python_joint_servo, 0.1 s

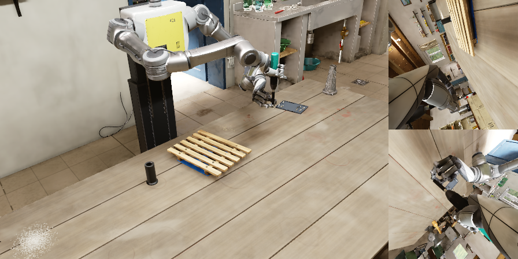R joints 79 24 -63 81 97 -40 -125, 745 192 326, 68 68 -28, -71 50 -50, 0, tips 25 82 120, 25 78 92, 6 49 79, -12 46 77. L joints 22 43 -44 109 -1 -20 -30, 692 162 180, 96 3 -28, -5 100 -3, 0, tips 19 -45 122, 20 -57 124, 7 -49 68, -11 -46 60. Torso joints 748. Base. Camera 1603 -912 876, -71 50 -50, 61 79 -7
right.servo_j([1.371, 0.421, -1.097, 1.410, 1.687, -0.699, -2.186])
right.gripper.move(0.000)
right.move_thumb(0.025, 0.082, 0.120)
right.move_index(0.025, 0.078, 0.092)
right.move_middle(0.006, 0.049, 0.079)
right.move_ring(-0.012, 0.046, 0.077)
left.servo_j([0.380, 0.752, -0.761, 1.901, -0.022, -0.351, -0.531])
left.gripper.move(0.000)
left.move_thumb(0.019, -0.045, 0.122)
left.move_index(0.020, -0.057, 0.124)
left.move_middle(0.007, -0.049, 0.068)
left.move_ring(-0.011, -0.046, 0.060)
torso.move(0.748)
base.move(0.000, 0.000, 0.000)

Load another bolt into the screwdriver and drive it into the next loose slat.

right.servo_j([1.377, 0.411, -1.091, 1.388, 1.701, -0.715, -2.194])
right.move_thumb(0.028, 0.096, 0.109)
right.move_index(0.025, 0.075, 0.090)
right.move_middle(0.005, 0.049, 0.075)
right.move_ring(-0.012, 0.047, 0.073)
left.servo_j([0.379, 0.752, -0.761, 1.900, -0.022, -0.350, -0.532])
left.move_thumb(0.024, -0.055, 0.118)
left.move_index(0.021, -0.050, 0.119)
